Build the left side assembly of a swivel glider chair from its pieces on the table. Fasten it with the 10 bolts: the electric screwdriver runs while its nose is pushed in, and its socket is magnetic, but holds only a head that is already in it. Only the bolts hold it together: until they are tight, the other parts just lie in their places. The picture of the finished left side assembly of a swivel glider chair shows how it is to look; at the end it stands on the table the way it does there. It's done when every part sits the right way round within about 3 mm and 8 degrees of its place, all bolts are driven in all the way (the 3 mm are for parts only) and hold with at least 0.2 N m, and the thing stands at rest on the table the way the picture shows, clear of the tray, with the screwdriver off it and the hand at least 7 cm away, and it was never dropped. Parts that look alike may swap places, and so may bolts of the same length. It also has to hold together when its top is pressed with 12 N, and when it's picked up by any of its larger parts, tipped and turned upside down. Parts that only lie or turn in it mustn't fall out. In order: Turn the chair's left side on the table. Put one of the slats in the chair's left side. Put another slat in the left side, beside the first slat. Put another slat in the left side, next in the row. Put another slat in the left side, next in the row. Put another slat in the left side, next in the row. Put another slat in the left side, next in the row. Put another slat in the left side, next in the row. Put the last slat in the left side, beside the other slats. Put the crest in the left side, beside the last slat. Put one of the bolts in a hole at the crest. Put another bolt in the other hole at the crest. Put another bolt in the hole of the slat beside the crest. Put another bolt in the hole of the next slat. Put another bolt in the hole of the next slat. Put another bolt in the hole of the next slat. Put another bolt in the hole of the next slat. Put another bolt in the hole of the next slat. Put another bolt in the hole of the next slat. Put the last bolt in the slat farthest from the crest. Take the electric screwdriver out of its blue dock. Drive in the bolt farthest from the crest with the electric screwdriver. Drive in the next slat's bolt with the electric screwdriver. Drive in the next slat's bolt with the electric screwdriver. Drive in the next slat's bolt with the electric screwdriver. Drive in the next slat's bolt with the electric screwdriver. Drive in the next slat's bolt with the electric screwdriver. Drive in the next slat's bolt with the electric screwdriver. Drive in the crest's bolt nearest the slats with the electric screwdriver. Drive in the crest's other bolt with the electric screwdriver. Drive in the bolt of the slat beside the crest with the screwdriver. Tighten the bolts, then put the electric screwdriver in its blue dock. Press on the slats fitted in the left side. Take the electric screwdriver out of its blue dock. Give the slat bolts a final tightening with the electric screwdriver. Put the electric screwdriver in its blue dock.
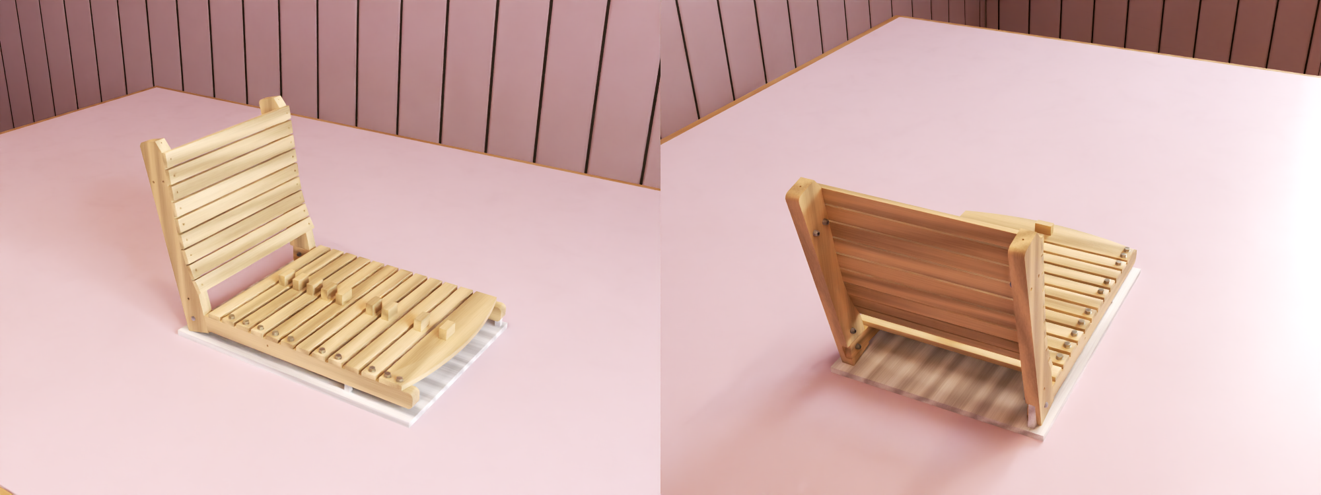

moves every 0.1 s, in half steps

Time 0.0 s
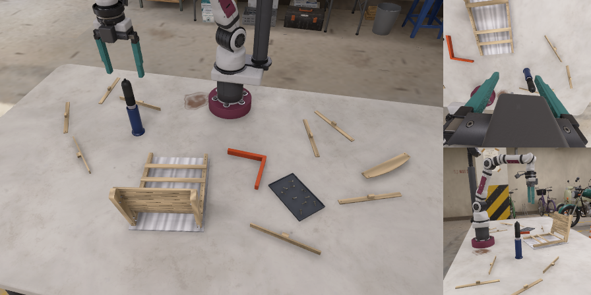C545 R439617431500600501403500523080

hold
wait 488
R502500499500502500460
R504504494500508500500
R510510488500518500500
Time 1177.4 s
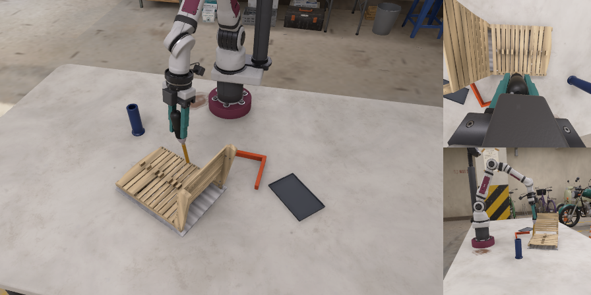C545 R472650407489598487424500565031

R476502539491500510500
R483504528494500507500
R490506519495502504500
R495504508497500503500
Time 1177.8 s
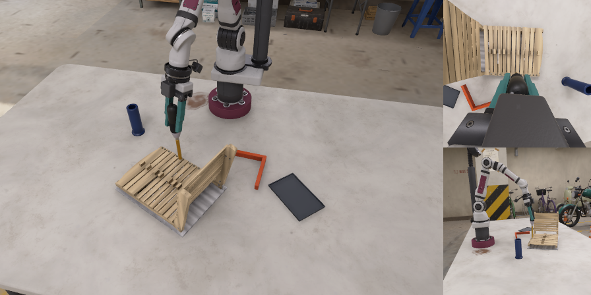C545 R468651413483597481424500565031

hold
hold
hold
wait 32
R501498502
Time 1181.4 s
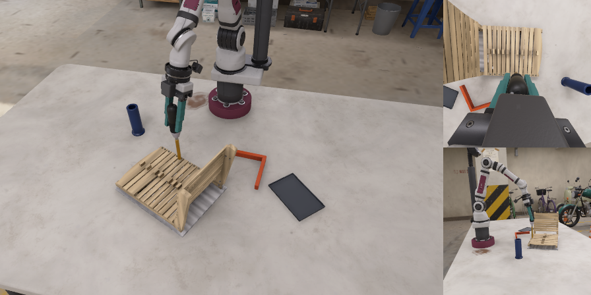C545 R468651413483597480424500565031

R505498507
R507498512
R506500510
R501502504
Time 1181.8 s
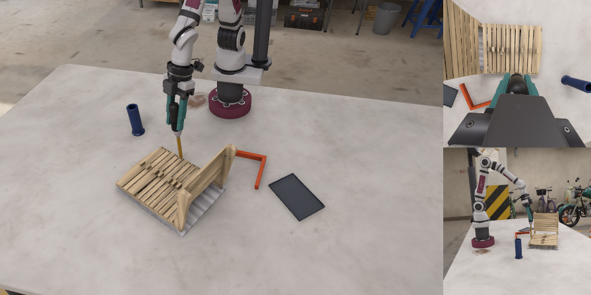C545 R469651415483596480424500565031

R500506500
R500508500
R500510500
R500512500
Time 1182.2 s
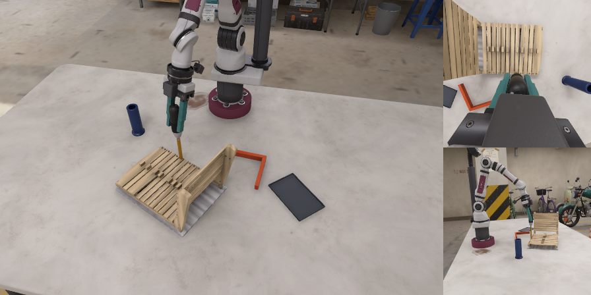C545 R469653415483597480424499564031

R501512502
R501510502
R500506500
hold
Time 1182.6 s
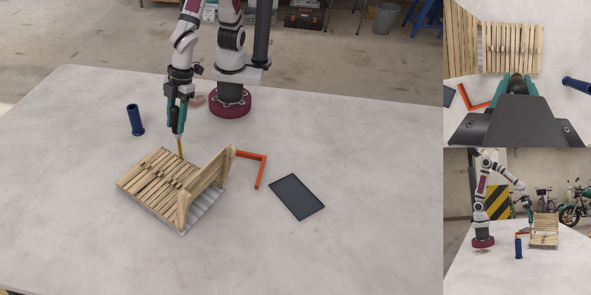C545 R469654415483596480423499564031

R500506500
R500506500500502500500
R500508500
hold
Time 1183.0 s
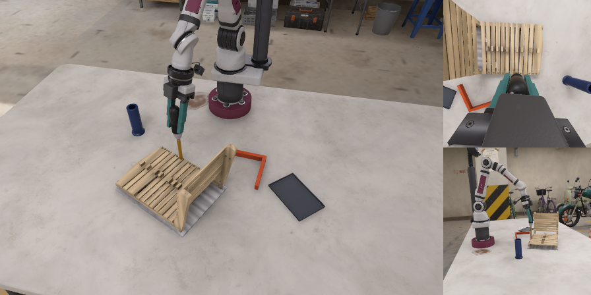C545 R469654415483597481424499565031

hold
hold
hold
hold
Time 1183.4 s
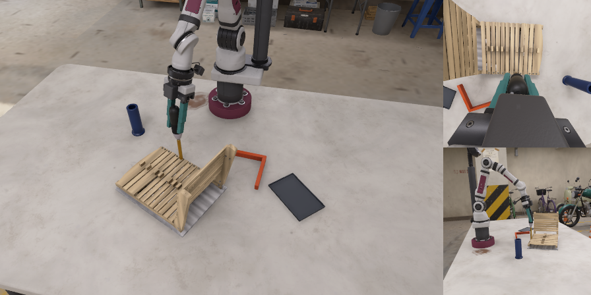C545 R469654415483597481424499565031

hold
hold
hold
hold
